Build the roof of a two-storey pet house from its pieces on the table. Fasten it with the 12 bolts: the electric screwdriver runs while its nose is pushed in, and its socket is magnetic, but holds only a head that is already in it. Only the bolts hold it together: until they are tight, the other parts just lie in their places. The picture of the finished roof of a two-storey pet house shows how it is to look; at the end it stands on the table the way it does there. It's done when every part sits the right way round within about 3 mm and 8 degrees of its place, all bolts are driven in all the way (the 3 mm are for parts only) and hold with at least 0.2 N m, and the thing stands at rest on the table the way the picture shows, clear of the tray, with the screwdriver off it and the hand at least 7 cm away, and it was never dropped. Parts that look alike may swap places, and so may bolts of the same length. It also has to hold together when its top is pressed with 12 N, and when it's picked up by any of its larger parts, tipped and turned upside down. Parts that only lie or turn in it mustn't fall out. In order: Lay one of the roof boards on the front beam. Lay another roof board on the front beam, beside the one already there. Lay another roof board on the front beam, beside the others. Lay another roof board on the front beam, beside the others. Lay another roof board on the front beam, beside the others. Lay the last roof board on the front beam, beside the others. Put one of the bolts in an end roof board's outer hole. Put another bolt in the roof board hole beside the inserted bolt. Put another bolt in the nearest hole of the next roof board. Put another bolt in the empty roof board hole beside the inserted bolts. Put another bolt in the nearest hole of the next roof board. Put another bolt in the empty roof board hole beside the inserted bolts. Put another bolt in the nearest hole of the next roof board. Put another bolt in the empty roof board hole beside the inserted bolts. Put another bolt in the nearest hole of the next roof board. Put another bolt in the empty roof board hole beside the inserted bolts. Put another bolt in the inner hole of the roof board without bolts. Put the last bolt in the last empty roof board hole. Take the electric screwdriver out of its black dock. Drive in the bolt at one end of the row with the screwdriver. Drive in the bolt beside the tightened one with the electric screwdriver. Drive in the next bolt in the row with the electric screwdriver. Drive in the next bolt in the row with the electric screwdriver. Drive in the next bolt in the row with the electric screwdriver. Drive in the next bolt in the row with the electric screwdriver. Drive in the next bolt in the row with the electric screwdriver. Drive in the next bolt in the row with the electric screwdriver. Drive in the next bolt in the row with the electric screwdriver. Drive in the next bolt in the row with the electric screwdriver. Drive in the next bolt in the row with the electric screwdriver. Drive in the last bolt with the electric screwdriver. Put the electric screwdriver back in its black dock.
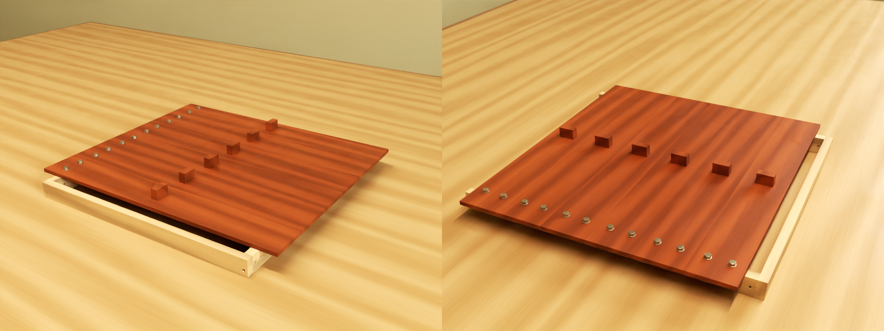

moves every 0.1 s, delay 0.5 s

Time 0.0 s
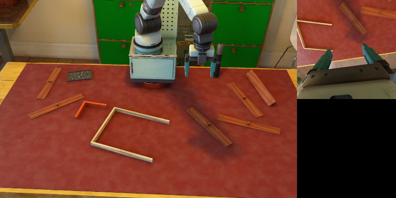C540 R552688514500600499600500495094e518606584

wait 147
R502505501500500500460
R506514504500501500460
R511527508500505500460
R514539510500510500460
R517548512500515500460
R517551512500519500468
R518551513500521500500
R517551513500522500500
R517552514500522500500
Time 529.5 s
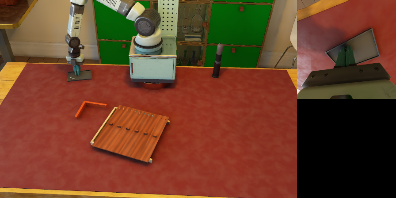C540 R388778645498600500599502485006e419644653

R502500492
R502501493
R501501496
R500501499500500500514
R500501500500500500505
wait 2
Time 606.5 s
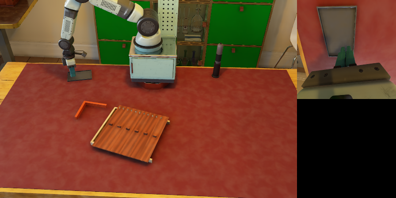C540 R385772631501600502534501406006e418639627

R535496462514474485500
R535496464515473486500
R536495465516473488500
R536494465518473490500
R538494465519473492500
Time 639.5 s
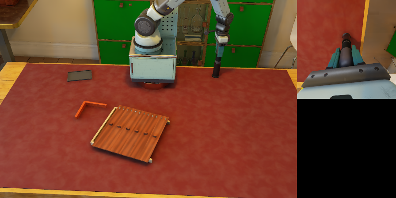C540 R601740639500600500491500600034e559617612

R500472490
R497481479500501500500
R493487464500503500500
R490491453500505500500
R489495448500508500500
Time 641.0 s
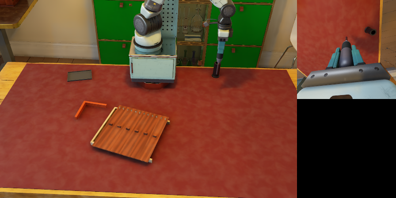C540 R592710596501600500519500598034e527601602

R464502459500517500500
R462503463500516500500
R459504467500516500500
R453504470500517500500
R452504474500516500500
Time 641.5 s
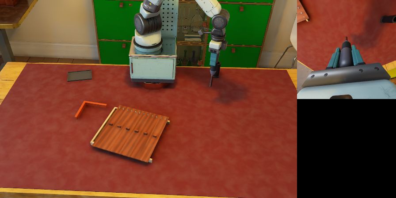C540 R579712571500600500547500588034e521601596

R451504478499516501500
R450503482500516501500
R448503487500517500500
R447503492500517500500
R448503498500516500500
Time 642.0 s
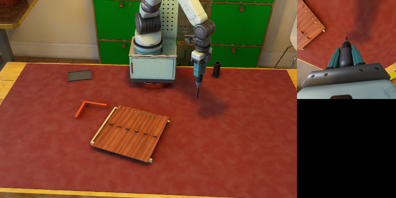C540 R560714552500600500570500571034e513601592

R447503502500516500500
R447503505500516501500
R448503506500516501500
R447503509500516500500
R449503511500516500500
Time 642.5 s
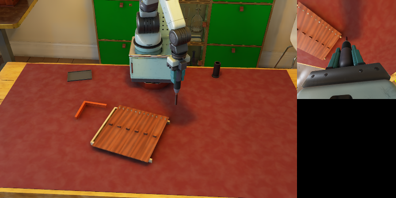C540 R530717542500600500590500544034e504599593

R450503513500516501500
R451504513500514501500
R450506514500512500500
R450507515500509500500
R452508518500507500500
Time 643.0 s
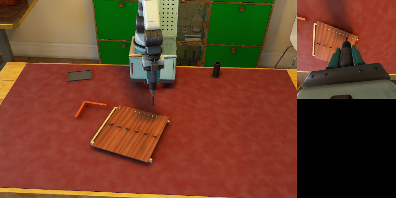C540 R501719544500600499599500515034e496598597

R460510517500505501500
R470514513
R481515508
R492514503
R498511500500500500500
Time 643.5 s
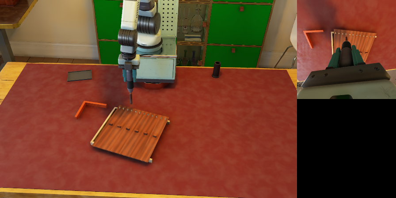C540 R474722551500600499600500491034e487598598

hold
hold
hold
hold
hold
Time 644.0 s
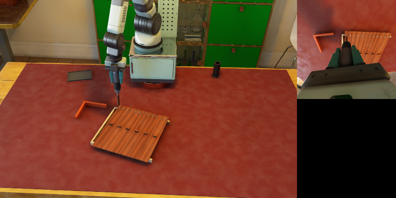C540 R459729557499600499599501486034e480601594

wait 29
R500499501
R501500503
R502500504
R502500505
R502500505
R501500503
R501500500
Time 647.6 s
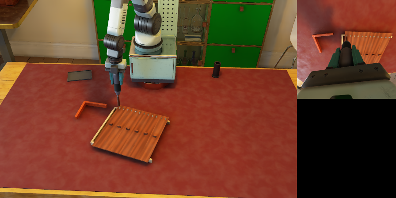C540 R459731557499600499599501486034e479601593

hold
R500499500
hold
hold
hold
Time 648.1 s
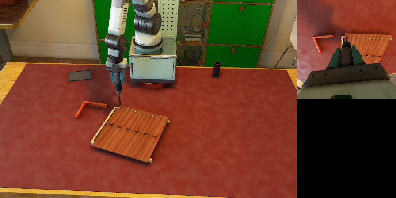C540 R460732559499600499599501486034e479601594

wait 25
R500500500
R500502500
R500504500
R500505500
R500505499
R500503499
R500502500
R500503501
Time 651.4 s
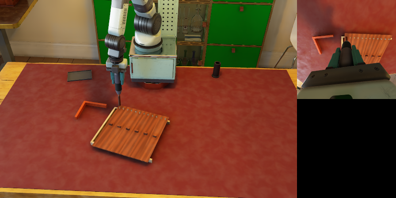C540 R460732559499600499599501486034e479601593

R500504501
hold
hold
R499503500
hold
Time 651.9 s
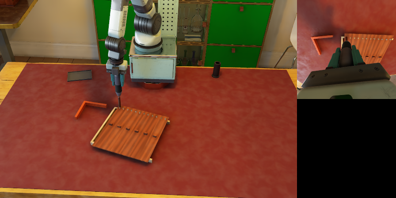C540 R460734559499600499599501486034e478603591

hold
hold
R499503502
hold
R501503502
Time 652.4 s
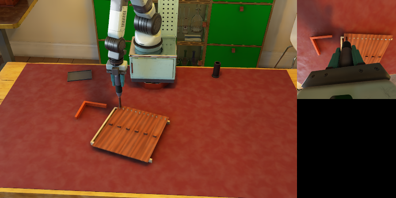C540 R461735559500600499599500487034e477603591

hold
hold
hold
R501503502
hold
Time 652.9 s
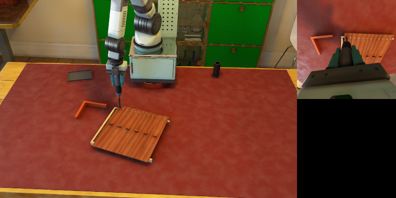C540 R460735559499600498599501486034e477603591

hold
hold
hold
R500503502
hold
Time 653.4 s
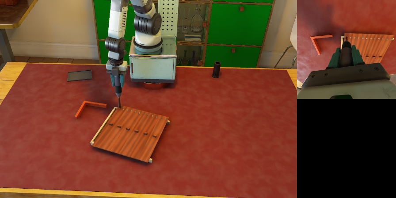C540 R460735559499600498599501486034e477603590

hold
R501503502
hold
R501504502
hold
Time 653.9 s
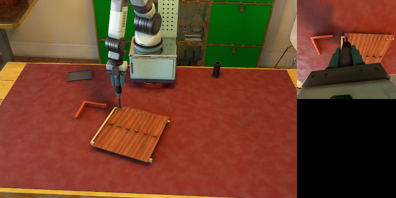C540 R460735559499600498599501486034e477603590

hold
hold
hold
hold
hold
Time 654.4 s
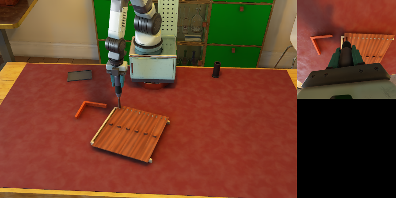C540 R460736559499600498599501486034e477603590

R500503501
hold
hold
R501503502
hold
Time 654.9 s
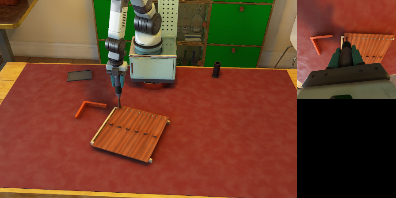C540 R460736559499600498599501486034e477603590

hold
hold
hold
hold
hold
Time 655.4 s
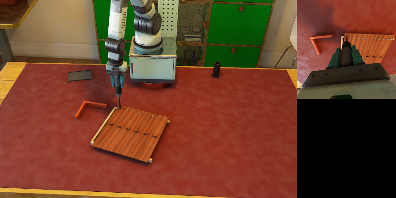C540 R460736559499600498599501486034e477603590

R501503502
R501504502
hold
hold
hold
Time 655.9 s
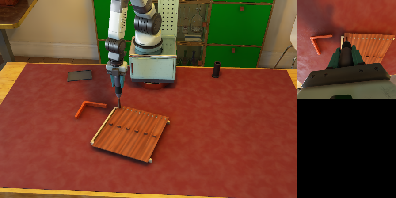C540 R460736559499600498599501486034e477603590

hold
hold
hold
R501504501
R501505501
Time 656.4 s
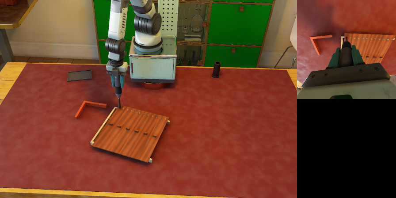C540 R460737559499600498599501486034e477604589

R501505501
hold
hold
hold
hold
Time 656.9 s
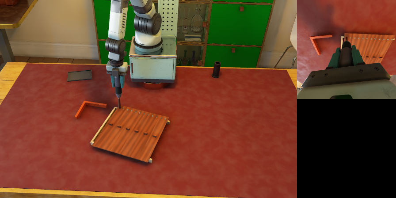C540 R460737559499600498599501486034e477604589

hold
hold
hold
hold
hold
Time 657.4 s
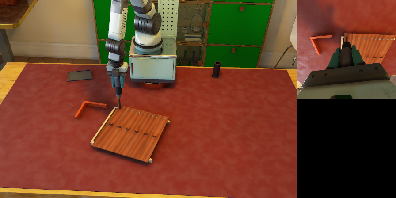C540 R460737558498600499599501486034e477604589

hold
hold
hold
hold
hold
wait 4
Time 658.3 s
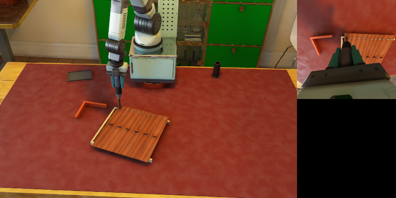C540 R460737558498600499599501486034e477604589

hold
hold
hold
hold
hold
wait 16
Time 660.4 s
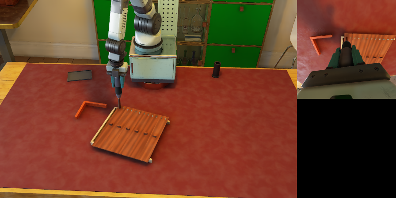C540 R460737558498600499599501486034e477604589

hold
hold
hold
hold
hold
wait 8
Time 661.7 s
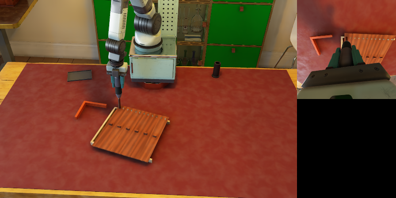C540 R460737558498600499599501486034e477604589

hold
hold
hold
hold
hold
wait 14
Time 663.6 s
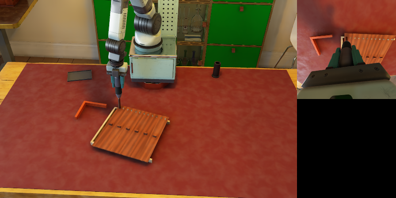C540 R460737558498600499599501486034e477604589

hold
hold
hold
hold
hold
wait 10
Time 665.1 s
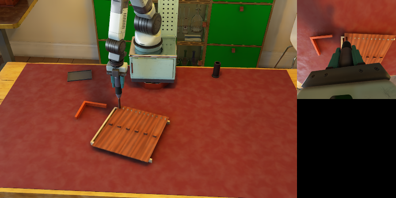C540 R460737558498600499599501486034e477604589

hold
hold
hold
hold
hold
hold
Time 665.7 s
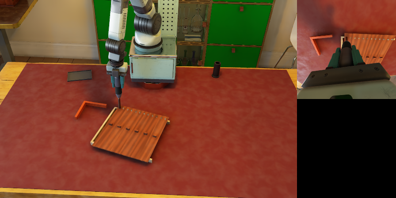C540 R460737558498600499599501486034e477604589

hold
hold
hold
hold
hold
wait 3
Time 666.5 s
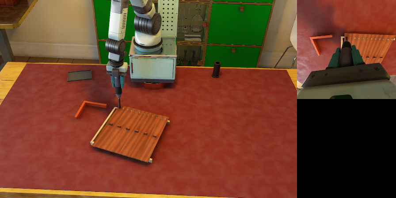C540 R460737558498600499599501486034e477604589

R500504501
R496501500501500497500
R491498499500500494500
R486498499499501490500e466505513
R483500500498500487500
R481502500497500486500
R481503500497500486500
R482503501497501487500
R483504502497501488500
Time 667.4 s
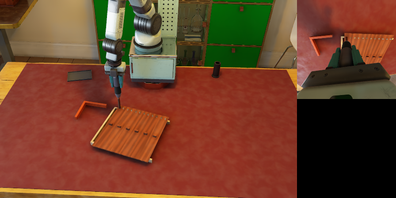C540 R458736558504600499599496486034e473604590

R487502502497500492500
R491500502498500495500
R498496501
R504493500501501503500
R513489499502500508500
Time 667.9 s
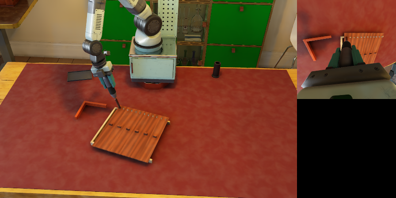C540 R449737559530595496595470487034e451611597

R520488497502500513500
R527489495502500516500
R529492495503500516500
R528495495503500515500
R524497495502500513500
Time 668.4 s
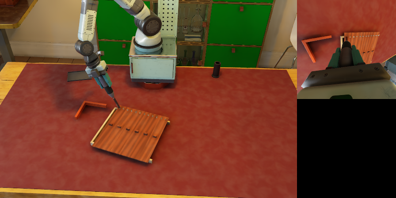C540 R446737559537593494592462487034e447613600

R518498496501500510500
R510499498500500506500
hold
R501499500
hold
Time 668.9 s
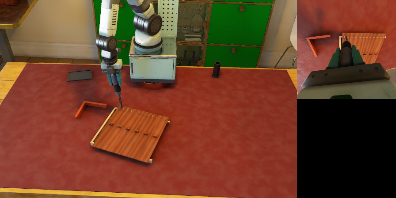C540 R459733557509600499599491486034e470603595

hold
hold
hold
hold
hold
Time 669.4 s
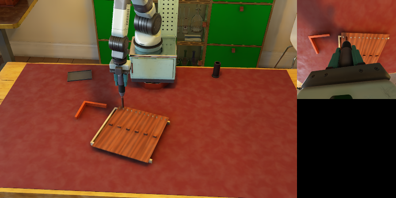C540 R465732556499600499599501486034e479602592

hold
hold
hold
hold
hold
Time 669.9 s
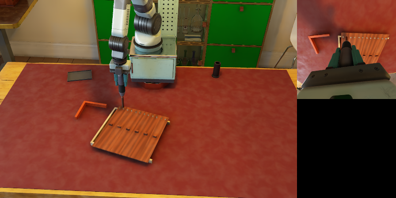C540 R465732556499600499599501486034e479602592

hold
hold
hold
hold
hold
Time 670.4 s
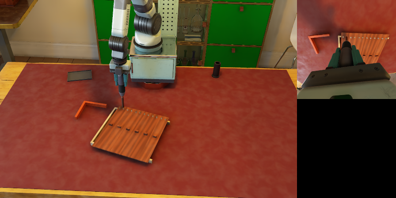C540 R465732556499600499599501486034e479602592

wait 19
R500501499
R501503498
R501504498
R500504499
R500504500
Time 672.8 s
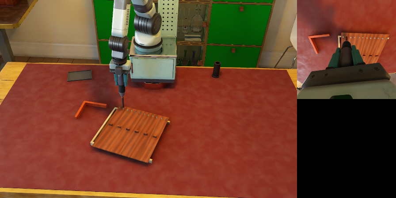C540 R465732556499600499599501486034e479602592

R500504501
R500506501
R500506500501500500500
R500505500
hold
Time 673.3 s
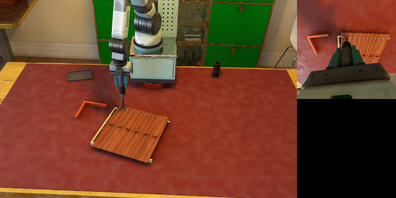C540 R465734556499600499599500486034e478603590

R500499501
hold
hold
hold
hold
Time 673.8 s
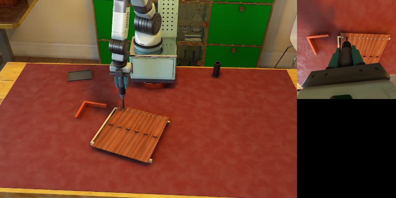C540 R465735555500600500599500486034e478603589

hold
hold
hold
hold
hold
